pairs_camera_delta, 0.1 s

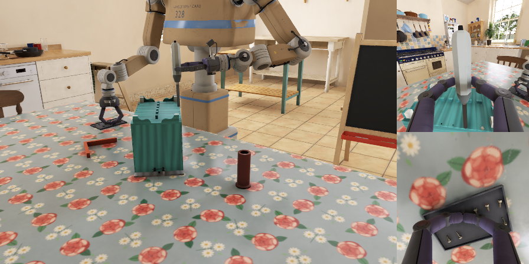R -421 -35 1595, 1 94 33, -92 14 -35, 0, tips 0 -7 129, 0 7 130. L -71 -225 1154, -98 14 -16, -20 -32 93, 23, tips 0 21 145, 0 -19 146. Base. Camera 494, -1 -94 -33

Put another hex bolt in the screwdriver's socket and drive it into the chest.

R: position x=+1 y=-6 z=-2 grip=+1 thumb thumb_x=+0 thumb_y=+4 thumb_z=-2 index index_x=+0 index_y=-7 index_z=-3 | L: position x=+1 y=+5 z=+2 rotation rx=+0.4 ry=+0.3 rz=-0.6 grip=-15 thumb thumb_x=+0 thumb_y=-27 thumb_z=-12 index index_x=+0 index_y=+38 index_z=-21
